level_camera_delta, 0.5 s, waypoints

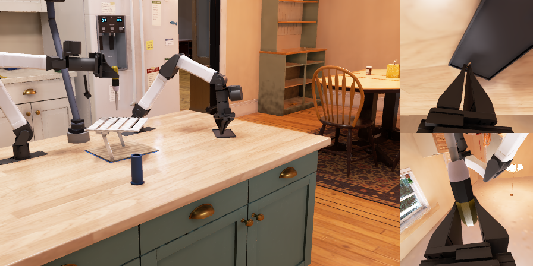R -359 230 1859, 93 7 36, -36 0 93, 27. L 103 524 2035, 9 98 -20, 92 0 39, 5. Camera 548, 0 25 97, 100 0 0

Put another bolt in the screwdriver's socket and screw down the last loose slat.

R500500500500500500490 L501507499500561500495
